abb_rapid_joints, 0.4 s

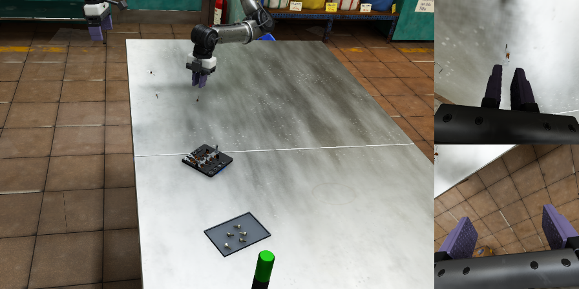R joints 51 62 -63 131 73 -86 -8, 385 -249 238, 5 15 -99, 95 -31 0, 94. L joints 33 23 -55 99 38 -94 19, 463 90 76, 8 -6 -100, 59 80 0, 16. Torso joints 409. Base. Camera 1925 -199 867, -79 21 -58, 19 98 9
T_ROB_R: MoveAbsJ [51.3,62.0,-63.4,130.5,72.7,-85.8,-8.5], vmax, fine, tool0;
T_ROB_R: g_MoveTo 94.0;
T_ROB_L: MoveAbsJ [32.9,22.8,-55.3,99.3,38.0,-94.1,18.6], vmax, fine, tool0;
T_ROB_L: g_MoveTo 16.3;
Set_torso [408.9];
Set_base [0.0,0.0,0.0];

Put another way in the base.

T_ROB_L: MoveAbsJ [32.5,22.8,-55.5,98.4,37.6,-92.9,18.1], vmax, fine, tool0;
